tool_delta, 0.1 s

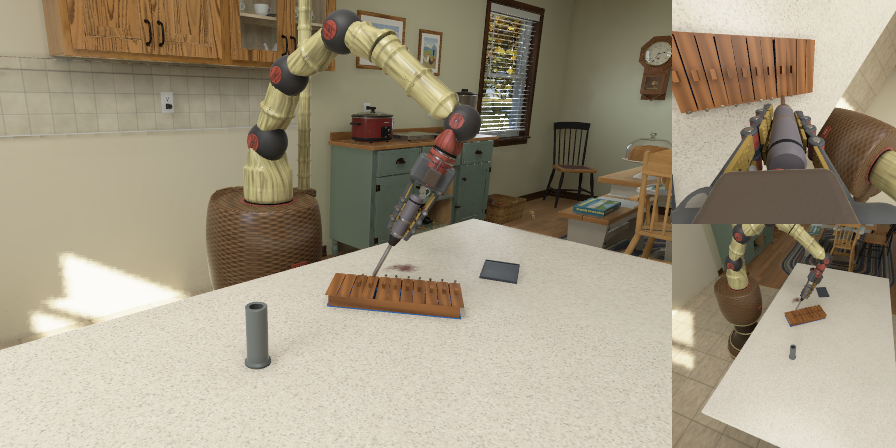R 165 308 1099, -43 90 10, -88 -44 16, 32. Base. Camera 474, 0 27 96, 100 -2 0

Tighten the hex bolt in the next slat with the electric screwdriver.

R500500499500499500468
